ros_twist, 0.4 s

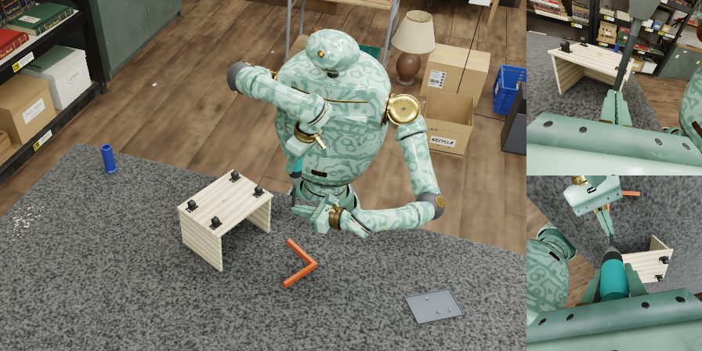R 487 -14 1115, -6 -22 -97, 96 -28 0, 37. L 491 5 945, -17 -96 -24, -98 17 0, 2. Base. Camera 1602 268 2087, -71 -24 -66, -33 94 2

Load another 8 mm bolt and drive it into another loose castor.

right_twist: {linear: {x: -0.005, y: 0.006, z: -0.001}, angular: {x: 0.00, y: 0.01, z: -1.32}}
right_gripper: {position: 0.000}
left_twist: {linear: {x: 0.000, y: 0.000, z: 0.000}, angular: {x: 0.00, y: 0.00, z: 0.00}}
left_gripper: {position: 0.000}
cmd_vel: {linear: {x: 0.000, y: 0.000}, angular: {z: 0.000}}
